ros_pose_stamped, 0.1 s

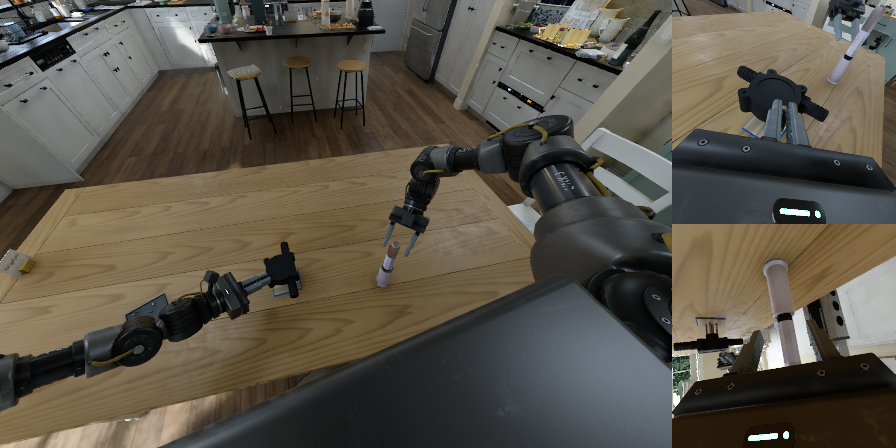R 412 -334 900, -49 59 -64, -77 -64 0, 60. L 457 70 886, 34 -88 -34, -93 -36 -1, 8. Base. Camera 121 -27 1494, 59 -22 -78, -35 -94 0
right_pose: {position: {x: 0.4121, y: -0.3335, z: 0.8995}, orientation: {x: -0.818, y: 0.386, z: 0.384, w: 0.182}}
right_gripper: {position: 0.0603}
left_pose: {position: {x: 0.4566, y: 0.0703, z: 0.8862}, orientation: {x: 0.674, y: -0.464, z: 0.475, w: 0.323}}
left_gripper: {position: 0.0082}
base: {forward: 0.0000, left: 0.0000, turn_left: 0.000}

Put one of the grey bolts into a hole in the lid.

right_pose: {position: {x: 0.4117, y: -0.3334, z: 0.8999}, orientation: {x: -0.818, y: 0.387, z: 0.384, w: 0.182}}
left_pose: {position: {x: 0.4555, y: 0.0697, z: 0.8841}, orientation: {x: 0.675, y: -0.464, z: 0.475, w: 0.323}}
left_gripper: {position: 0.0000}
